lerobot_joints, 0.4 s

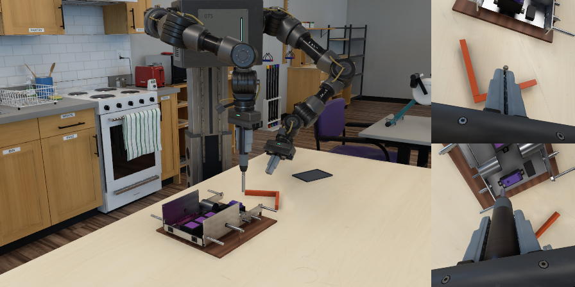R joints 86 5 -110 64 -70 5 43, 592 -94 252, 0 -1 -100, -95 -31 0, 30. L joints 52 32 -117 97 8 -24 -115, 442 69 105, 39 -61 -69, -82 -57 5, 2. Torso joints 929. Base. Camera 1773 -568 602, -92 30 -26, 31 95 -2
{"right_j1.pos": 85.6, "right_j2.pos": 4.7, "right_j3.pos": -109.8, "right_j4.pos": 63.9, "right_j5.pos": -70.5, "right_j6.pos": 4.7, "right_j7.pos": 42.7, "right_grip.pos": 27, "left_j1.pos": 52.2, "left_j2.pos": 32.5, "left_j3.pos": -116.6, "left_j4.pos": 97.3, "left_j5.pos": 8.5, "left_j6.pos": -23.7, "left_j7.pos": -114.9, "left_grip.pos": 1, "t1.pos": 928.6, "forward.pos": 0.0, "left.pos": 0.0, "turn_left.pos": 0.0}

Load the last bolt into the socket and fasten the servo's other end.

{"right_j1.pos": 85.7, "right_j2.pos": 4.8, "right_j3.pos": -109.7, "right_j4.pos": 64.1, "right_j5.pos": -70.6, "right_j6.pos": 4.6, "right_j7.pos": 42.8, "right_grip.pos": 0, "left_j1.pos": 49.5, "left_j2.pos": 33.8, "left_j3.pos": -117.3, "left_j4.pos": 95.9, "left_j5.pos": 16.7, "left_j6.pos": -18.4, "left_j7.pos": -123.0, "left_grip.pos": 0, "t1.pos": 928.7, "forward.pos": 0.0, "left.pos": 0.0, "turn_left.pos": 0.0}
